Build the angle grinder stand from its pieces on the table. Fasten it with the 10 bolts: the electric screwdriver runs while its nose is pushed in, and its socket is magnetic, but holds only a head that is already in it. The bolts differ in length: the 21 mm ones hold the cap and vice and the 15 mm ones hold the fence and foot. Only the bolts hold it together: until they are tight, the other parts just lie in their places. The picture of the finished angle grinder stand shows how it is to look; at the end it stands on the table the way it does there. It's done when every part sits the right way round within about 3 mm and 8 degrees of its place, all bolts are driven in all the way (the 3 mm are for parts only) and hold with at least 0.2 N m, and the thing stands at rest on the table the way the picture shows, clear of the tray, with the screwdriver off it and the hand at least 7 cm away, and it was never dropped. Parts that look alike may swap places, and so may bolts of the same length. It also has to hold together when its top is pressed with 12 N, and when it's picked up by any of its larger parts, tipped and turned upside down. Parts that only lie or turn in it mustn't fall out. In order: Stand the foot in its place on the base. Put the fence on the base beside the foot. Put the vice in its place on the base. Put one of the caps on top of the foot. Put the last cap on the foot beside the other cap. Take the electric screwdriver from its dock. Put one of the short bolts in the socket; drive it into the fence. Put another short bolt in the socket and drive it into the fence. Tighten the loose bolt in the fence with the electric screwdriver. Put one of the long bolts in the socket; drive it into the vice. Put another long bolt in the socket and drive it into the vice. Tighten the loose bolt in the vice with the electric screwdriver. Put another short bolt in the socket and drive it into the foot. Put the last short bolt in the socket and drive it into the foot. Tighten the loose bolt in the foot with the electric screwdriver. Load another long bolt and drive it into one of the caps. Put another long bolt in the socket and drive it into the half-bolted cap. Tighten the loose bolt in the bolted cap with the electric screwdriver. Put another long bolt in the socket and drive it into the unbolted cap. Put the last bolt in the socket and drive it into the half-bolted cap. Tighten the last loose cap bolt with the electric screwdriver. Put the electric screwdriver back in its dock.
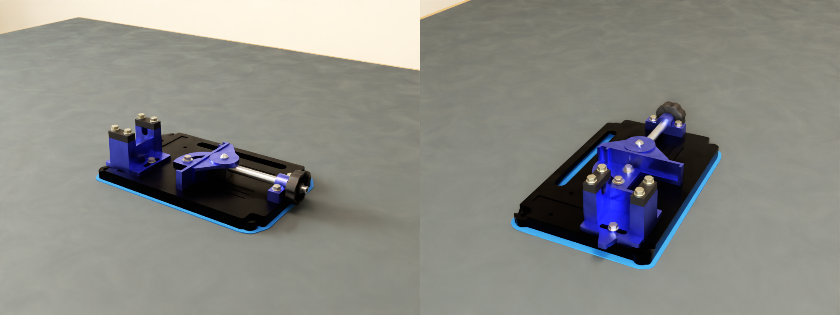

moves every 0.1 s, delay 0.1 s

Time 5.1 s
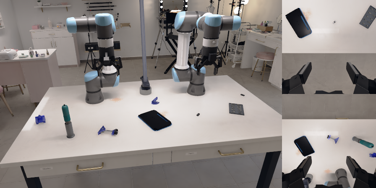C526 R458602517500600499401500488085 L589608526500600500599500512086

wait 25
R499500500500500500470
R495500502500502500500
R488500505501504501500
R477500507502507502500
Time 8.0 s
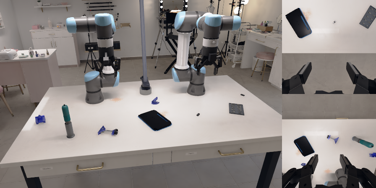C526 R456602517500600500401500490056 L589608526500600500599500512086

R466501510502510503500
R458502513502512504500
R454504516503514504500
R453507516503514504500
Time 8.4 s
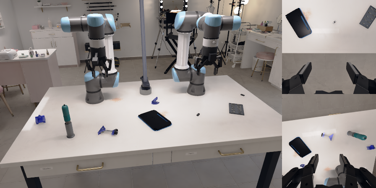C526 R441603521496600503400495506055 L590608526500600500599500512086

R453510515503514505500
R452512515503514505500
R452514515503514505500
R453516515503514505500
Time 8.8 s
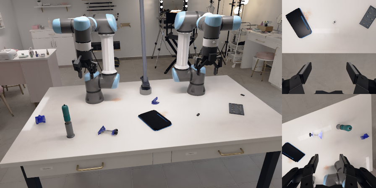C526 R420608527491599508404489526055 L589608526500600500599500512086

R455518514503513505500
R456520514503513505500
R456522514503513505500
R456524515503513505500
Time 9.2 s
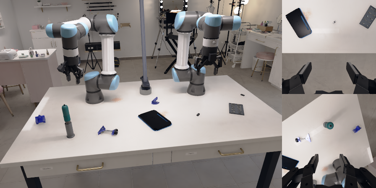C526 R400616533488598515412482544055 L589608526500600500599500512086

R458525516502513505500
R460526514502512505500
R460528513502512504500
R461528512502512504500
